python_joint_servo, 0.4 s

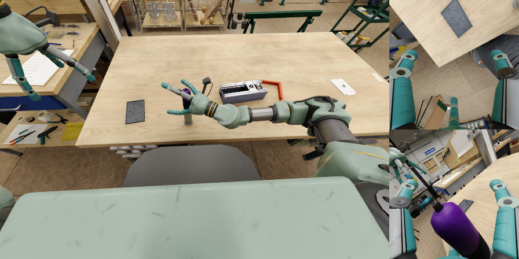R joints 63 37 -97 121 -41 -34 -89, 473 63 183, 50 87 3, 42 -20 -89, 142, tips 0 -82 146, 71 41 146, -71 41 147. L joints 124 63 -104 104 -117 128 -95, 430 373 304, 0 0 -100, 0 -100 0, 142, tips 0 82 147, 71 -41 147, -71 -41 147. Torso joints 308. Base. Camera 91 -2 565, 49 -3 -87, -5 -100 0
right.servo_j([1.104, 0.652, -1.690, 2.119, -0.712, -0.585, -1.550])
right.gripper.move(0.142)
right.move_thumb(0.000, -0.082, 0.146)
right.move_index(0.071, 0.041, 0.146)
right.move_middle(-0.071, 0.041, 0.147)
left.servo_j([2.162, 1.096, -1.810, 1.813, -2.044, 2.239, -1.652])
left.gripper.move(0.142)
left.move_thumb(0.000, 0.082, 0.147)
left.move_index(0.071, -0.041, 0.147)
left.move_middle(-0.071, -0.041, 0.147)
torso.move(0.308)
base.move(0.000, 0.000, 0.000)

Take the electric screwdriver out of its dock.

right.servo_j([1.113, 0.625, -1.691, 2.096, -0.692, -0.591, -1.555])
right.move_index(0.071, 0.041, 0.147)
